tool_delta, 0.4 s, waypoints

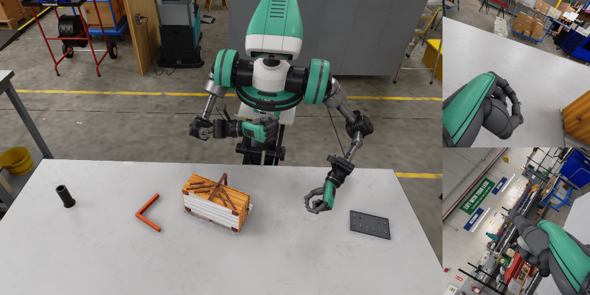R 199 627 806, 89 -20 41, 40 -8 -91, 0, tips 67 95 79, 21 35 74, 5 31 64, -11 30 62, -28 41 72. L 307 939 661, -84 53 -9, -13 -3 99, 0, tips 18 -40 106, 19 -53 107, 7 -45 63, -10 -43 56, -22 -41 51. Base. Camera 1053, -1 69 73, 100 1 0

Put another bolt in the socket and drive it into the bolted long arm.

R493500499497500499500t498500501i500502495m500502496r500501497l500500498 L555552550468537513500t501495497i501505498m500501500r500500500l501501501 B500500500
